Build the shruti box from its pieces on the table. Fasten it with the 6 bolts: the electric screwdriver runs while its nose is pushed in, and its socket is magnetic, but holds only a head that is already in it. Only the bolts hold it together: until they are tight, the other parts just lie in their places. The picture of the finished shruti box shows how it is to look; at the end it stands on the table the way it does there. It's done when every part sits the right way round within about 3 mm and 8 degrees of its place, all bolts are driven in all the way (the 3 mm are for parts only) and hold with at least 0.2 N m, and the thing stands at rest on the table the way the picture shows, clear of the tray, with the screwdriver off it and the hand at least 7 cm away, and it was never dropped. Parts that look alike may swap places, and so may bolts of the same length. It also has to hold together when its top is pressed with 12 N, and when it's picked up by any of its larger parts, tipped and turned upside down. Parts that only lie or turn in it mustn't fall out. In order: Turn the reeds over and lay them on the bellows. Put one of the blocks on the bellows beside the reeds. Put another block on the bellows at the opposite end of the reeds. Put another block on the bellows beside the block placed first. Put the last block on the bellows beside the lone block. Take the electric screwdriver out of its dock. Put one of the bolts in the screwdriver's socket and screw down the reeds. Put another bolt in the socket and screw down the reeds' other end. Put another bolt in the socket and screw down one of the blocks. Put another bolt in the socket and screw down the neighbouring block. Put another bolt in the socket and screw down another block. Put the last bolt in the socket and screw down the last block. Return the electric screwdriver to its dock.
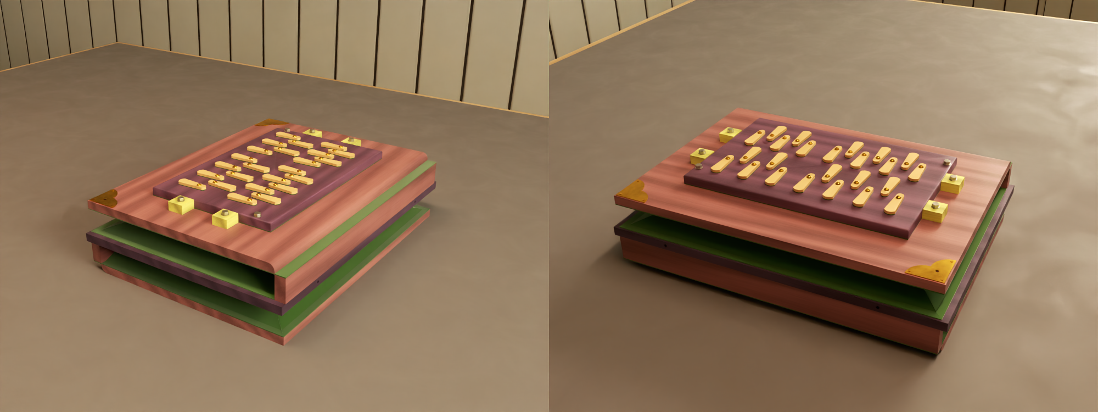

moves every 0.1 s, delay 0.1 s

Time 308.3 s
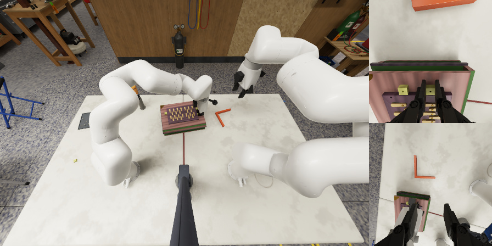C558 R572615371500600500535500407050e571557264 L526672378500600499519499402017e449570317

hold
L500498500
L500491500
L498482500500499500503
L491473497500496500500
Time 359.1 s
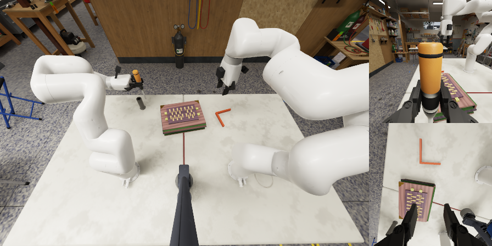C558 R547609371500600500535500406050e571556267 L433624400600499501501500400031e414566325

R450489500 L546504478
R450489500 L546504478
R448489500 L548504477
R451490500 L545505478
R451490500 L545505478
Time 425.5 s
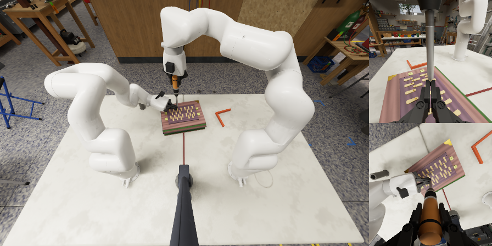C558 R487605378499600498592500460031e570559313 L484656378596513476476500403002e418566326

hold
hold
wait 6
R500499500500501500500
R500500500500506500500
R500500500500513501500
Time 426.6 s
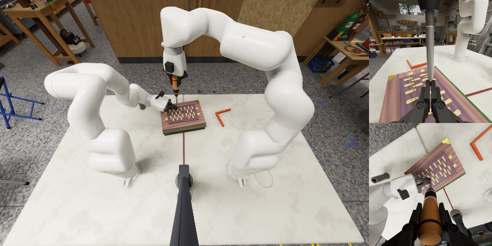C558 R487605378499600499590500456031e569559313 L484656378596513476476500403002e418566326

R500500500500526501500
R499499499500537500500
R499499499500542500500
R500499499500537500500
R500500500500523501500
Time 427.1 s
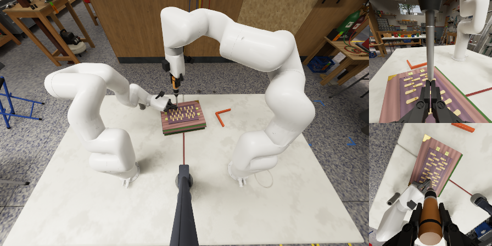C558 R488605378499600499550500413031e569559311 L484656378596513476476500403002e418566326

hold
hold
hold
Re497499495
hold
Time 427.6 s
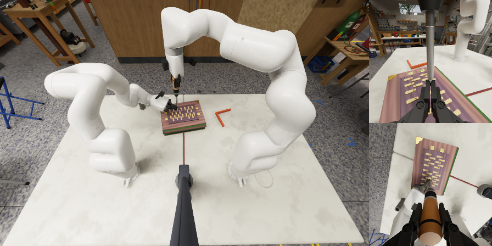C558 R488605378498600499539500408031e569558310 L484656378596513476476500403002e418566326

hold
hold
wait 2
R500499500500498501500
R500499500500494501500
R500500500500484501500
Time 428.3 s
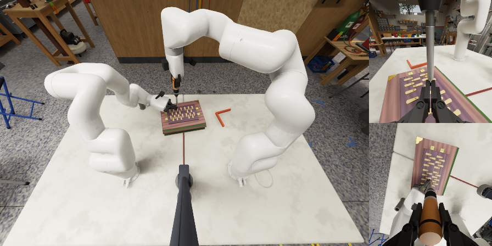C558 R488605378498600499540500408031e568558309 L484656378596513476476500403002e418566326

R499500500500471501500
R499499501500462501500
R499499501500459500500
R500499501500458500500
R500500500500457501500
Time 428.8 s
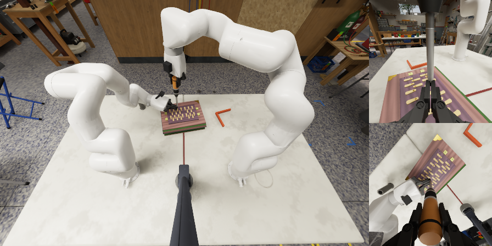C558 R487605378499600499582500443031e568559311 L484656378596513476476500403002e418566326

R500500500500457501500
R499500500500457500500
R499500500500467500500
R500500501500485500500
R500500500500496500500
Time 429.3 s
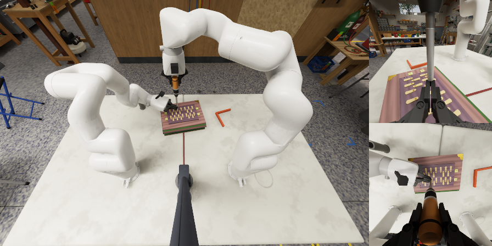C558 R487605378499600498599501515031e568559313 L484656378596513476476500403002e418566326

hold
hold
Re497500498
hold
hold
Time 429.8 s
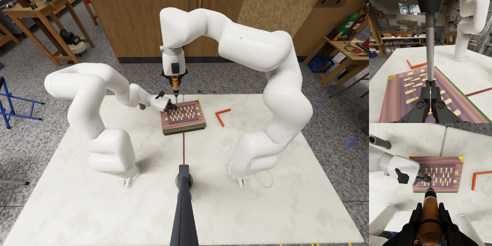C558 R487606378499600498598501519031e568559312 L484656378596513476476500403002e418566326

hold
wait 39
L500500500500500500514
L500500500500500500504
L499499500
L493498502
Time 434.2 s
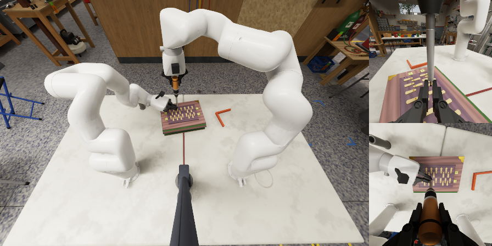C558 R487606378500600498598501519031e568559312 L485656378596513476476500403012e418566326

R501497501 L485496504
R504496502 L475494506
R508495505 L468492507500500501500
R518498511 L460494506499500505500
R528502518 L456497504499500508505
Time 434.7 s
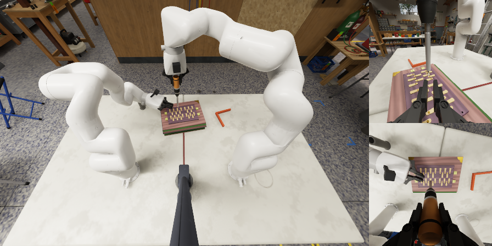C558 R489605379500600498598501519031e568559312 L474653381596514476476500403010e415565325

R536507523 L452501500498500511500
R539512523 L449503498497499513500
R538515523 L448504497497499514496
R537517522 L447504497498498515500
R529516517 L449504498498498515500
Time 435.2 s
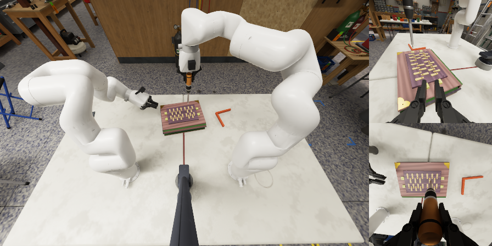C558 R507610391499600498598501519031e573557308 L448654381592533477479491403015e410562319

R521512512 L448504498498498515500
R512508507 L448504497498498514500
R506505503 L447503498498498515500
R500503500 L449505498498497515500
R499502500 L448506499499497515500
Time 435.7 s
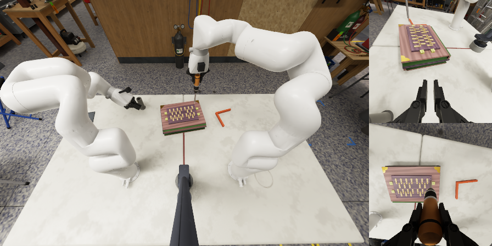C558 R517616397499600498598501518031e575557308 L420656379581555480487483402012e407560314

L446508498499497514500
R500500500 L448508499499497514500
L448508498499496514500
L448508498499496514500e498502503
L448511498499495514500
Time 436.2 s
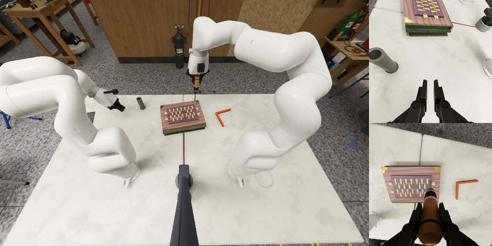C558 R517617397500600498598501519031e575557308 L391660378565574484500479402012e404560313

L449511498500495514500
L449511498501495515500
L449511498501495514500
L450513498500495514500
L447514497500495514500
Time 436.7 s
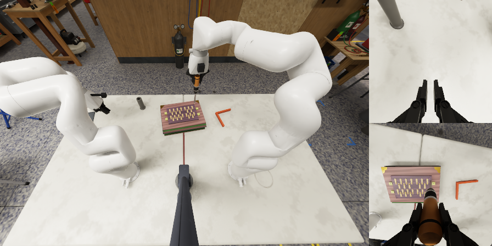C558 R517617397500600498598501519031e575557308 L363665377546588489514481403012e402562316

L450514499501495514500
L449513498502494514500
L450513498502495513500e495508511
L448515498502495514500
L451514499503494513500
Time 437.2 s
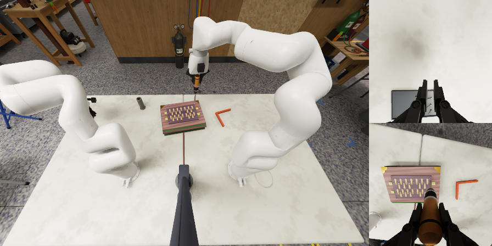C558 R517617397500600498598501519031e575557308 L334673375523597494528487405012e397566321

L451513499503494513500
L458511499503495511500
L468509500502496509500
L480506500502498506500
L492506501501499503500
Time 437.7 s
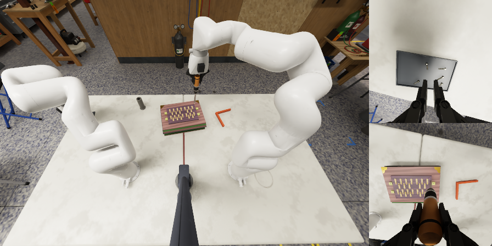C558 R517617397500600498598501519031e575557308 L310679374503600499539498408012e392572327

L498504501
L500504501
hold
hold
hold
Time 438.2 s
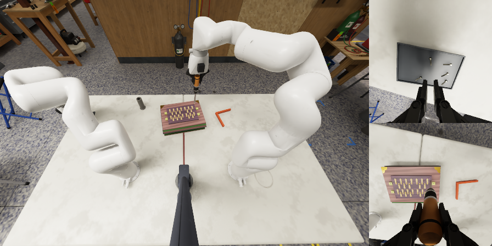C558 R517617397500600498598501519031e575557308 L308681375500600500540500408012e391573328

hold
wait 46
R500501500
R500503500
R500505500
R500505500
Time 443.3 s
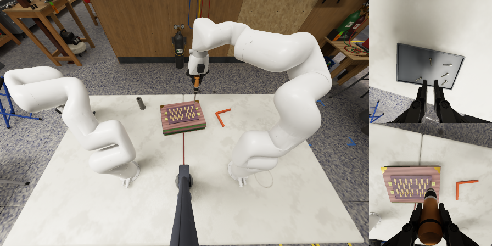C558 R517618397500600498598501519031e575557308 L308681375500600500540500408012e391573328

R500505500
R500504500
R500503500
R500503500
R500503500
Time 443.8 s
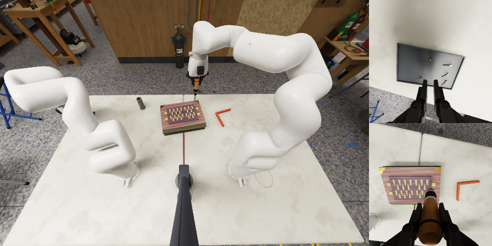C558 R517621397500600498598501519031e575557308 L308681375500600500540500408012e391573328

R500504500
R500504500
R500502500
R500501500
R500501500
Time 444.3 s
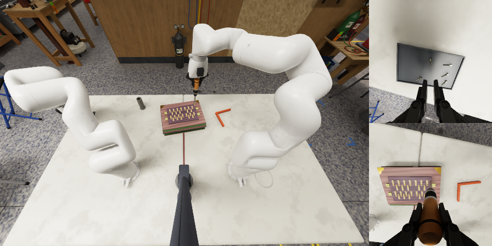C558 R517623397500600498598501519031e575557308 L308681375500600500540500408012e391573328

R500501500
R500501500
R500501500
R500502500
R500502500
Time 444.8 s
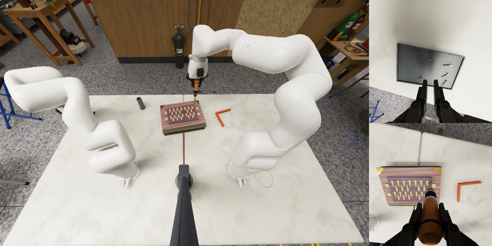C558 R517624397500600498598501519031e575557308 L308681375500600500540500408012e391573328

R500502500
R500501501
R500501501
R500501500
R500501500
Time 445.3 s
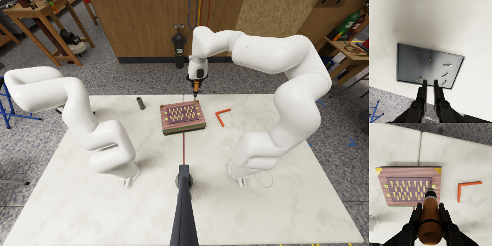C558 R517626397500600498598501519031e575557308 L308681375500600500540500408012e391573328

R500502500
R500499500
hold
hold
hold
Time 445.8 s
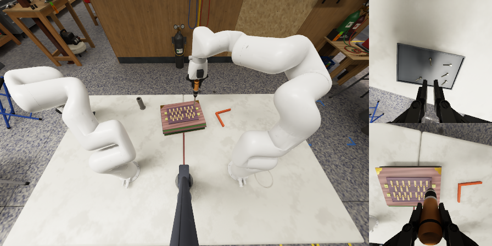C558 R517626397500600498598501519031e575557308 L308681375500600500540500408012e391573328

hold
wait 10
R499500501
hold
R499501500
R499501498
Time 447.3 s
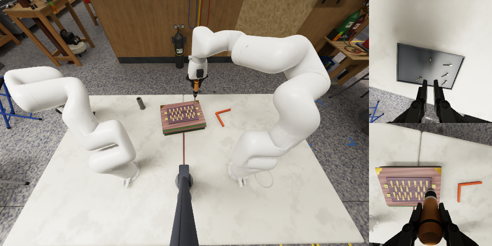C558 R517626397500600498598500519031e575557309 L308681375500600500540500408012e391573328

R500501498
R501501499
R502501501
hold
hold
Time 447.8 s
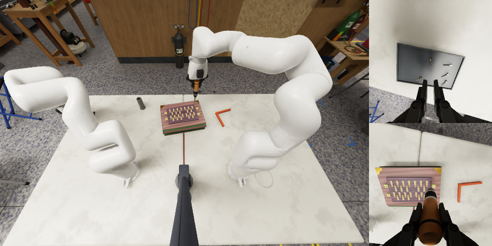C558 R517626397500600498598501519031e575557308 L308681375500600500540500408012e391573328

R500501501
R499500501
hold
hold
R500500500
hold
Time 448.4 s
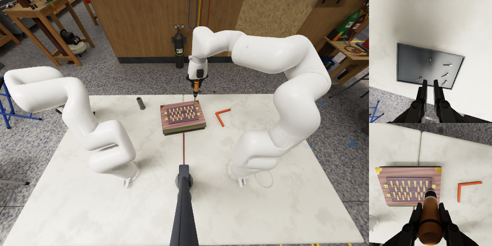C558 R517626397500600498598501519031e575557308 L308681375500600500540500408012e391573328

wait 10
R500501500
R500502500
R500504500
R500505500
hold
R500504499
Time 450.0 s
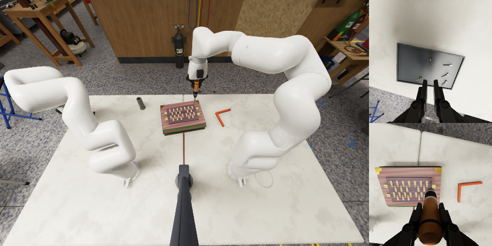C558 R517626397500600498598501519031e575557308 L308681375500600500540500408012e391573328

R500505499
hold
R501505500
hold
R501505499
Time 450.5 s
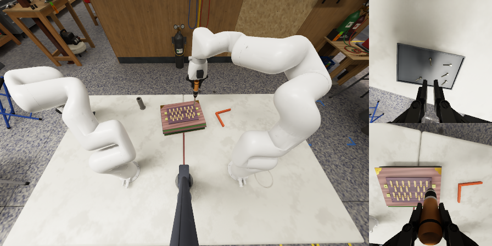C558 R517626397500600498598501519031e575557308 L308681375500600500540500408012e391573328

R500505499
R500506499
hold
hold
hold
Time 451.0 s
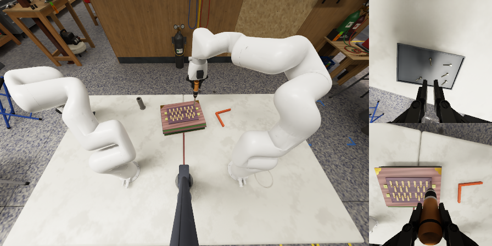C558 R517627397500600498598501519031e575557308 L308681375500600500540500408012e391573328

hold
hold
hold
hold
hold
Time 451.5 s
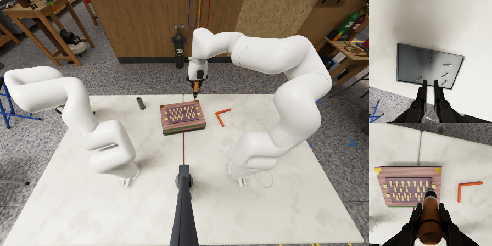C558 R517627397500600498598501519031e575557308 L308681375500600500540500408012e391573328

Re496500498
R501505500
hold
R501506500
hold
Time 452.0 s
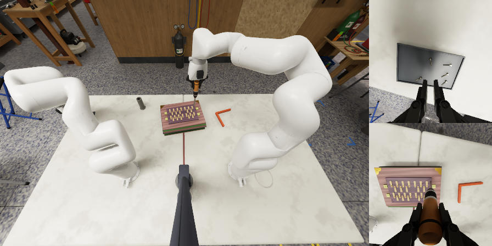C558 R517627397499600498598501519031e574557307 L308681375500600500540500408012e391573328

hold
R500506499
hold
hold
hold
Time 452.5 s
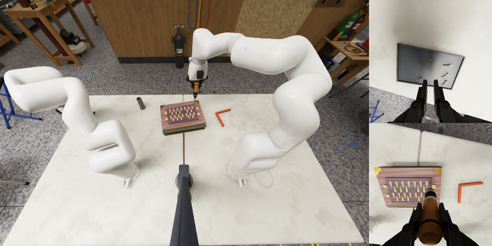C558 R517627397500600498598501519031e574557307 L308681375500600500540500408012e391573328

R500506500
hold
hold
hold
R500506499
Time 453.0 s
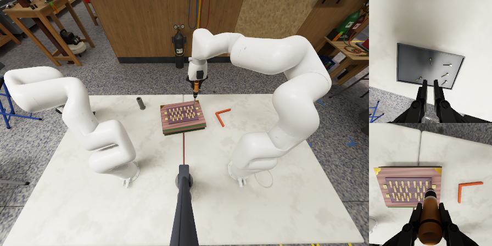C558 R517628397500600498598501519031e574557308 L308681375500600500540500408012e391573328

hold
hold
hold
R501506500
hold
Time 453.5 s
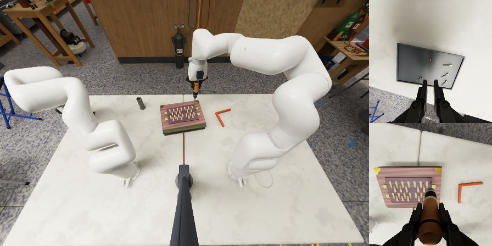C558 R517628397500600498598501519031e574557308 L308681375500600500540500408012e391573328

hold
R500506499
hold
hold
hold
